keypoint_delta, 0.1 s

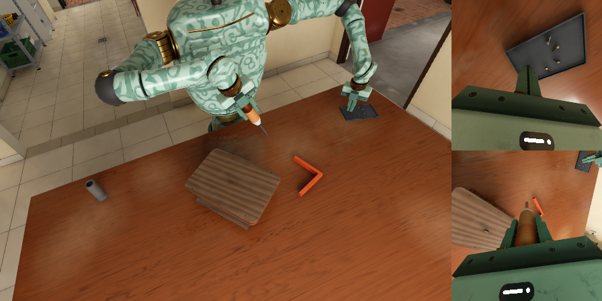R 19 529 620, 39 91 16, 84 -42 34, 34. L 500 805 907, 0 100 0, 81 0 -58, 2. Base. Camera 840, -9 75 65, 99 11 0

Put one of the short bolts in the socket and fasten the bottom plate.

R500499500508496503491504497 L485477489498500500487499499 B500500500
